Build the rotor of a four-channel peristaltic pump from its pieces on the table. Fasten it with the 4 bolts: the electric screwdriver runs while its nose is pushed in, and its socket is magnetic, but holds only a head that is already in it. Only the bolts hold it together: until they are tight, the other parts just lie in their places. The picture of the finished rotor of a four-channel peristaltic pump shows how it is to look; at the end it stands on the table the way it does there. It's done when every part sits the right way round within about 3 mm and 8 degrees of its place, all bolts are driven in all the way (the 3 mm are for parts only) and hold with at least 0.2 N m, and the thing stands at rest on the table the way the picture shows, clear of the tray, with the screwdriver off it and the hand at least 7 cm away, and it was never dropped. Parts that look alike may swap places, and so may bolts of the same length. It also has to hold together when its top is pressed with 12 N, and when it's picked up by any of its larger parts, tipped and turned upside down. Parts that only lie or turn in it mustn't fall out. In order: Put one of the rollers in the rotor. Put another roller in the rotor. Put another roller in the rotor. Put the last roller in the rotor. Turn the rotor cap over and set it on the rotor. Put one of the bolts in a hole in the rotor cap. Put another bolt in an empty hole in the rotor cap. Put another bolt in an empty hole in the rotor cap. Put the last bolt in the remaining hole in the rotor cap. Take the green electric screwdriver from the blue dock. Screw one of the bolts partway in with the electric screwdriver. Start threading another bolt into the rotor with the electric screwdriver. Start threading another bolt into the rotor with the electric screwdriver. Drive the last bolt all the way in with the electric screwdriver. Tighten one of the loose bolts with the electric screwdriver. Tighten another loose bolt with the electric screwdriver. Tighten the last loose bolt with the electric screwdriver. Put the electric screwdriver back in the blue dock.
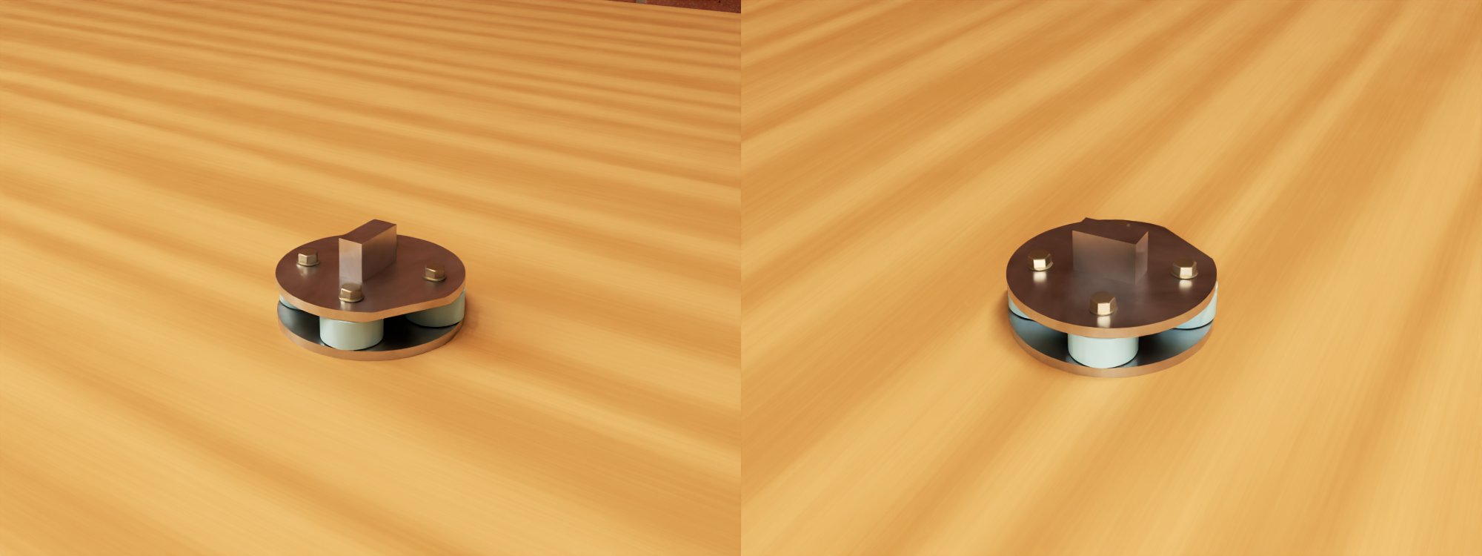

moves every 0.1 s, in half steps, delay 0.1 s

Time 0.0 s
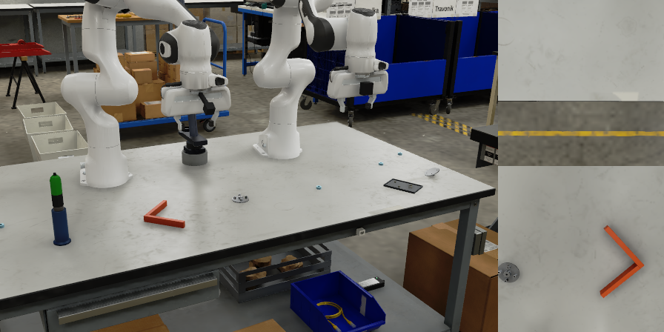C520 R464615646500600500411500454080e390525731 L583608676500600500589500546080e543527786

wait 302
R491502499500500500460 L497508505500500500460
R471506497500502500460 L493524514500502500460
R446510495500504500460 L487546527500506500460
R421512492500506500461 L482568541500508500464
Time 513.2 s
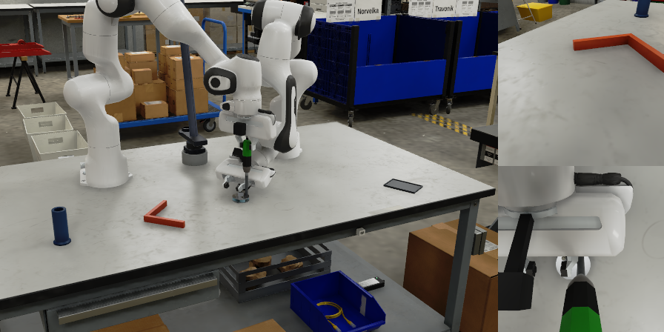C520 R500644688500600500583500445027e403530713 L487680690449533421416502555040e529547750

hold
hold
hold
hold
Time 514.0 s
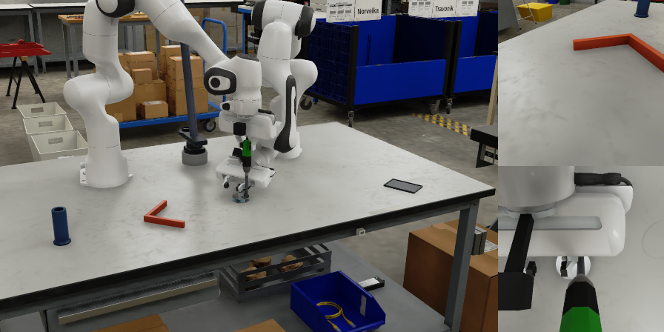C520 R500644688500600500583500445027e403530713 L487680690449533421416502555040e529547750

hold
hold
hold
hold
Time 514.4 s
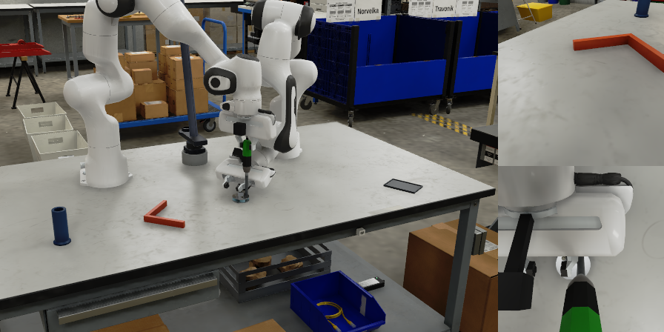C520 R500644688500600500583500445027e403530713 L487680690449533421416502555040e529547750

hold
hold
hold
hold
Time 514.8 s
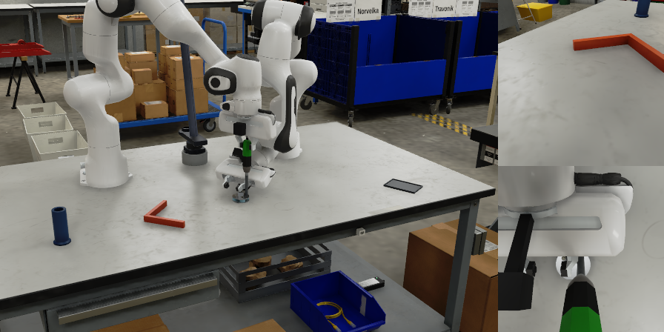C520 R500644688500600500583500445027e403530713 L487680690449533421416502555040e529547750

hold
hold
hold
hold
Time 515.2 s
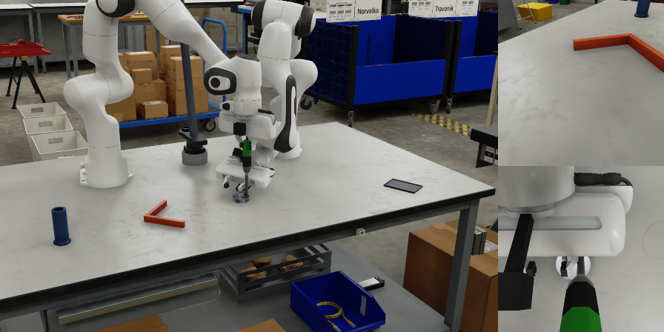C520 R500644688500600500583500445027e403530713 L487680690449533421416502555040e529547750

hold
R499502502
R499488502
R498472499
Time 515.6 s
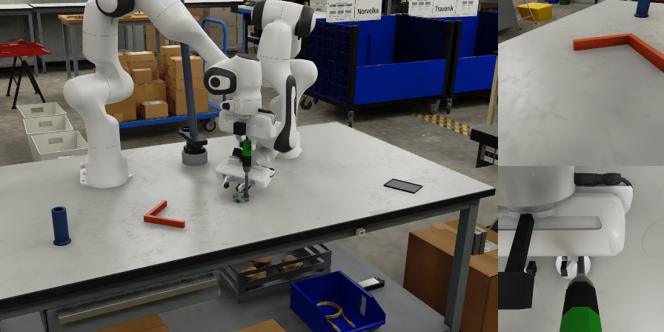C520 R500643688500600499583500445027e403529713 L487680690449533421416502555040e529547750

R497460493
R493458486
R487474477502502501500
R486488471
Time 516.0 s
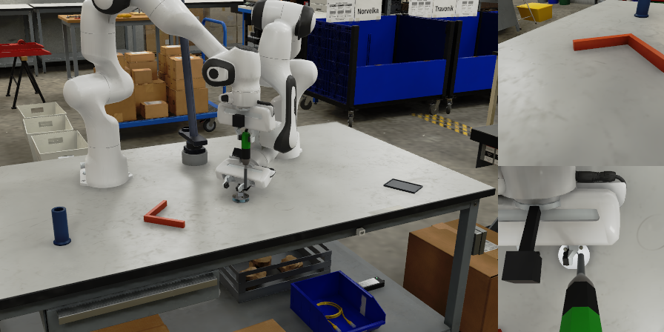C520 R499636686500600500583500445027e399528715 L487680690449533421416502555040e529547750

R488502478500502500500
R493504488
R496502495
hold
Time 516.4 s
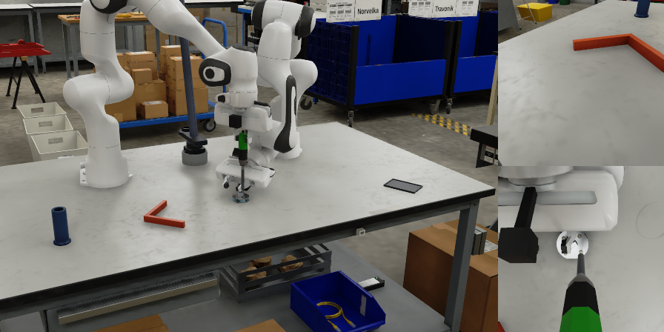C520 R497636682500600500583500444027e398527715 L487680690449533421416502555040e529547750

hold
hold
hold
hold
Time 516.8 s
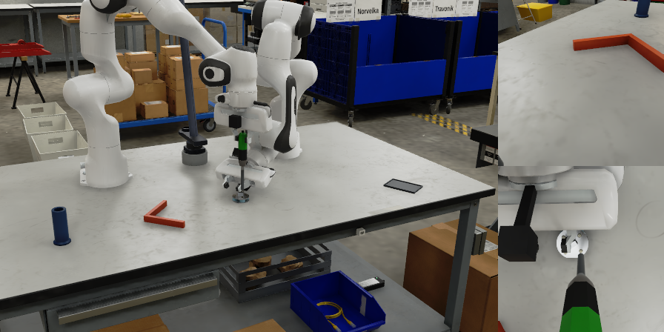C520 R496636682500600500583500444027e398527715 L487680690449533421416502555040e529547750

hold
hold
hold
hold
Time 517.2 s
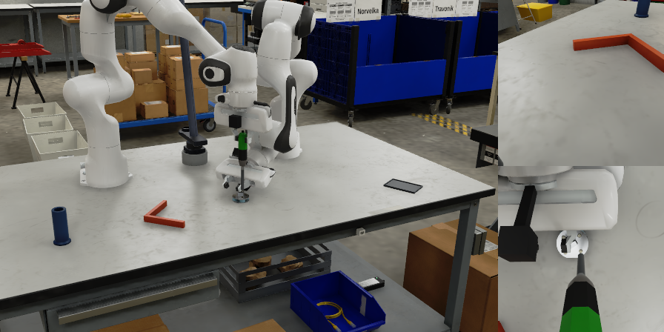C520 R497636682500600500583500444027e398527715 L487680690449533421416502555040e529547750

hold
hold
hold
hold
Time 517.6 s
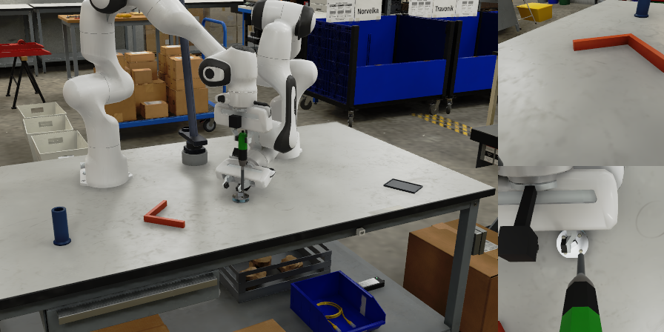C520 R497636682500600500583500444027e398527715 L487680690449533421416502555040e529547750

hold
hold
hold
hold
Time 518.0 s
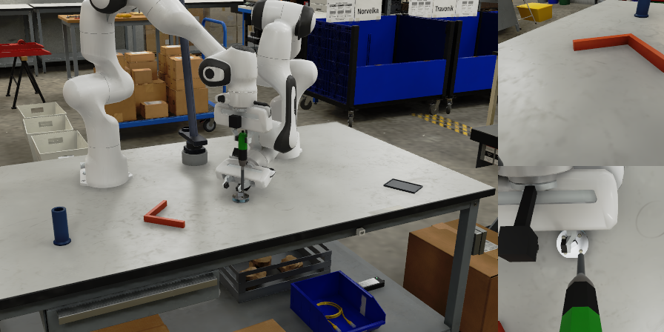C520 R497636682500600500583500444027e398527715 L487680690449533421416502555040e529547750

hold
hold
hold
hold
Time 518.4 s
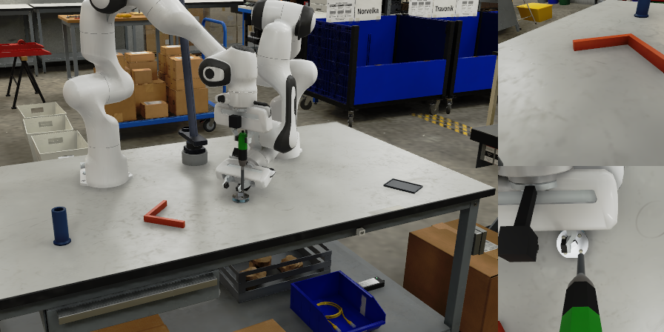C520 R497636682500600500583500444027e398527715 L487680690449533421416502555040e529547750

hold
hold
hold
hold
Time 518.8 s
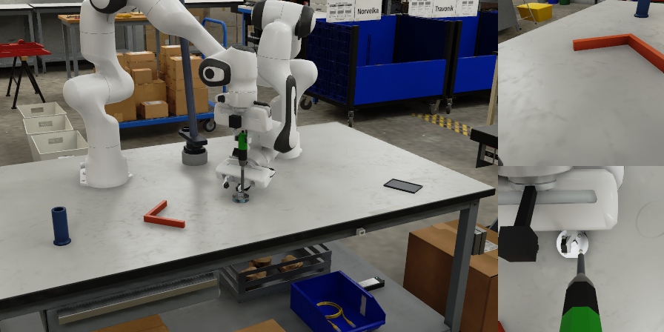C520 R497636682500600500583500444027e398527715 L487680690449533421416502555040e529547750

hold
hold
hold
hold
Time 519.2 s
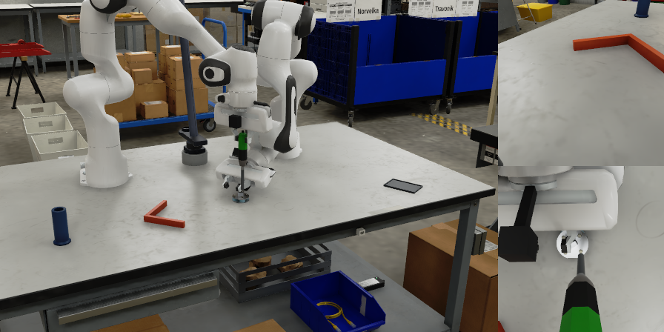C520 R497636682500600500583500444027e398527715 L487680690449533421416502555040e529547750

hold
hold
hold
hold
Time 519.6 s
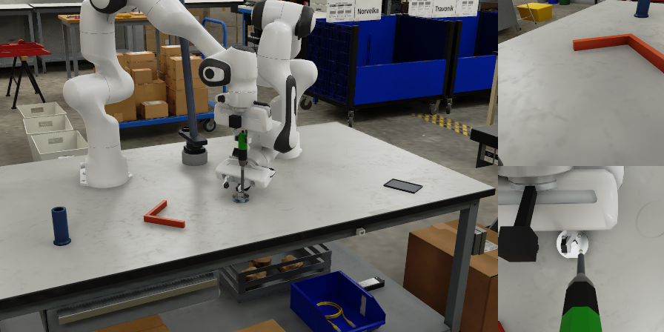C520 R497636682500600500583500444027e398527715 L487680690449533421416502555040e529547750

hold
hold
hold
hold
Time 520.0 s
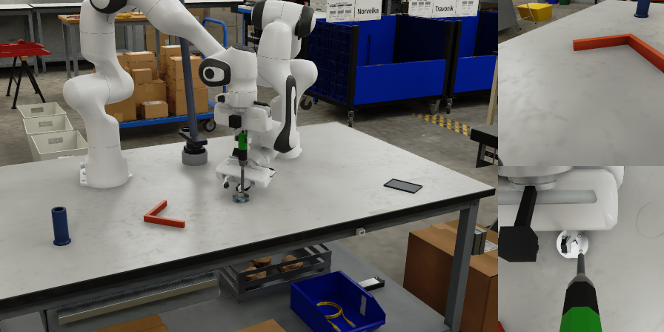C520 R497636682500600500583500444027e398527715 L487680690449533421416502555040e529547750

hold
hold
hold
hold
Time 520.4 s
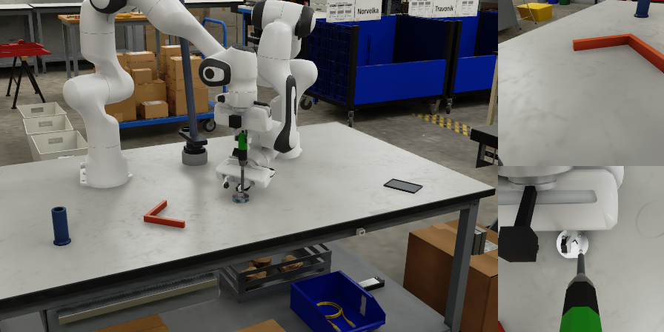C520 R497636682500600500583500444027e398527715 L487680690449533421416502555040e529547750

hold
hold
hold
hold
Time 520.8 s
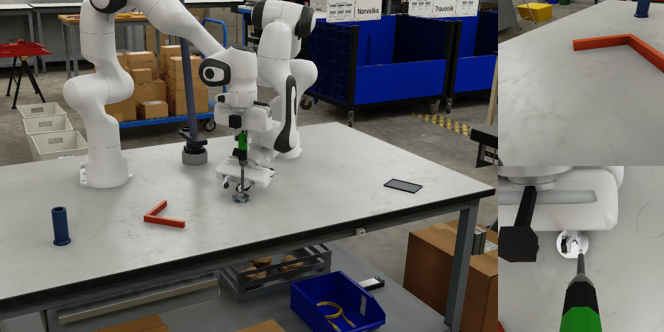C520 R497636682500600500583500444027e398527715 L487680690449533421416502555040e529547750

hold
hold
hold
hold
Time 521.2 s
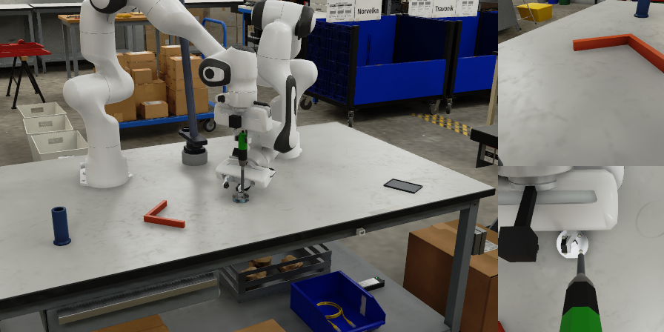C520 R497636682500600500583500444027e398527715 L487680690449533421416502555040e529547750

hold
hold
hold
hold
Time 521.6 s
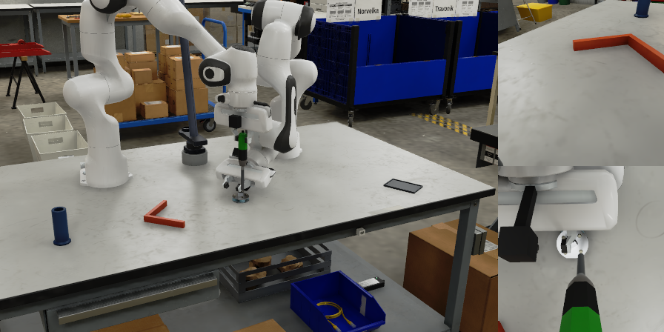C520 R497636682500600500583500444027e398527715 L487680690449533421416502555040e529547750

hold
hold
hold
hold
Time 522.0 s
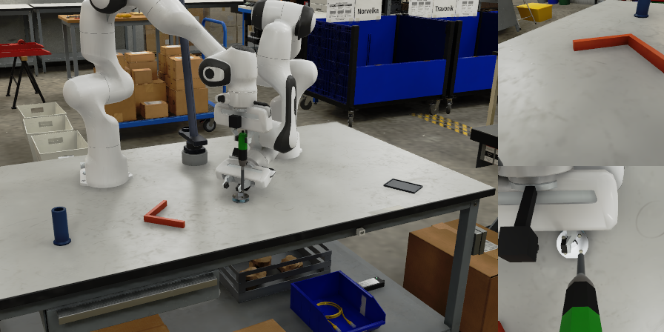C520 R497636682500600500583500444027e398527715 L487680690449533421416502555040e529547750

hold
hold
hold
hold
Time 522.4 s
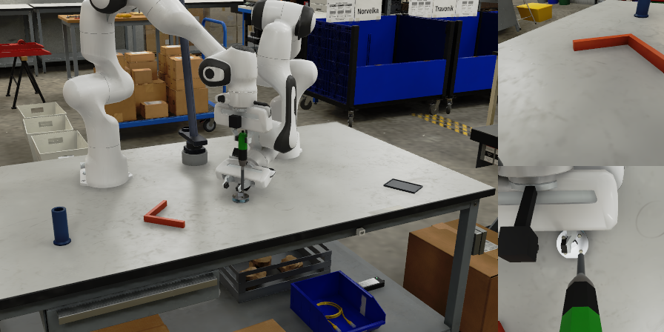C520 R497636682500600500583500444027e398527715 L487680690449533421416502555040e529547750

hold
hold
hold
hold
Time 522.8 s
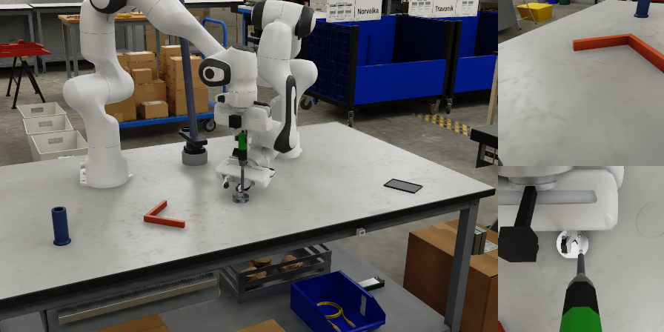C520 R497636682500600500583500444027e398527715 L487680690449533421416502555040e529547750

hold
hold
hold
hold
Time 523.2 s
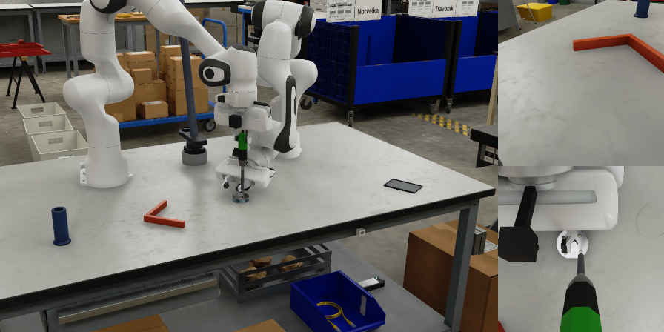C520 R497636682500600500583500444027e398527715 L487680690449533421416502555040e529547750

hold
hold
hold
hold
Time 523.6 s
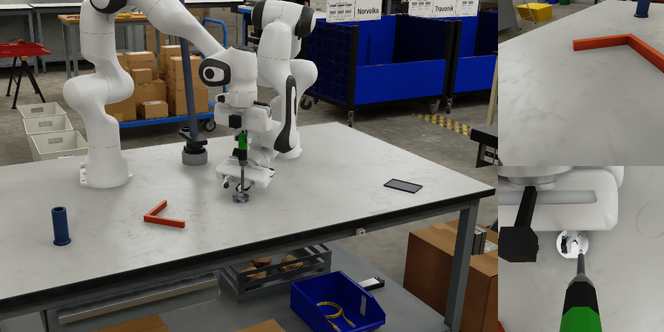C520 R497636682500600500583500444027e398527715 L487680690449533421416502555040e529547750

hold
hold
hold
hold
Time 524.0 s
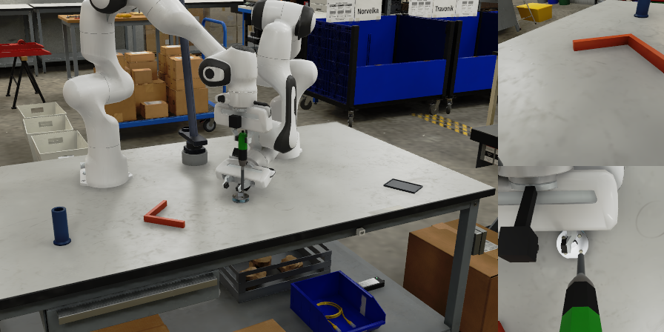C520 R497636682500600500583500444027e398527715 L487680690449533421416502555040e529547750

hold
hold
hold
hold
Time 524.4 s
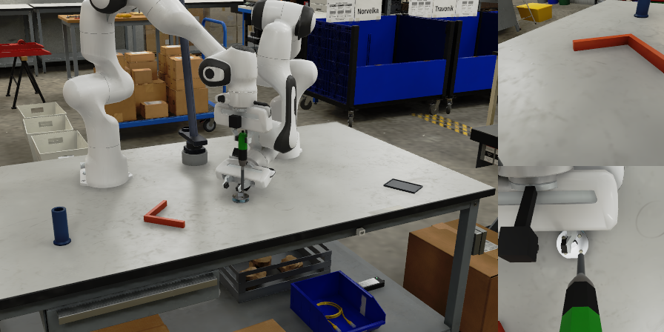C520 R497636682500600500583500444027e398527715 L487680690449533421416502555040e529547750

hold
hold
hold
hold
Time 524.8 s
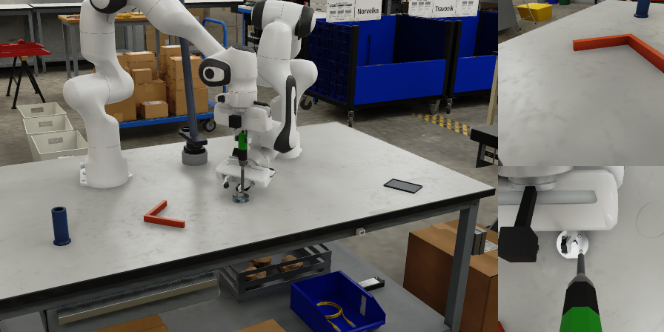C520 R497636682500600500583500444027e398527715 L487680690449533421416502555040e529547750

hold
hold
hold
hold
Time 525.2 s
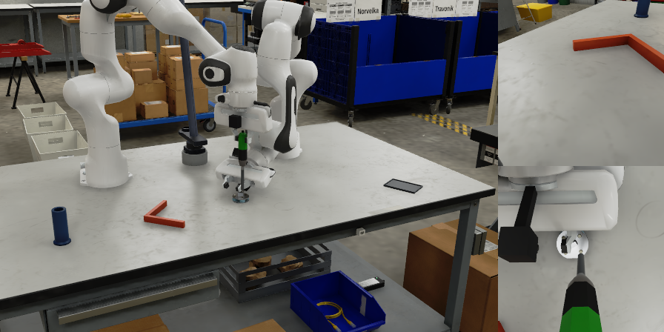C520 R497636682500600500583500444027e398527715 L487680690449533421416502555040e529547750

hold
hold
hold
hold
